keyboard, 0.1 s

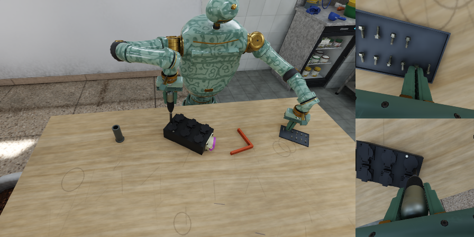R -31 558 653, 0 100 -1, -100 0 5, 34. L 641 782 679, 0 100 0, -88 0 47, 3. Base. Camera 797, 0 72 69, 100 -1 0

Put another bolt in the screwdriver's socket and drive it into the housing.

R> f3 x10
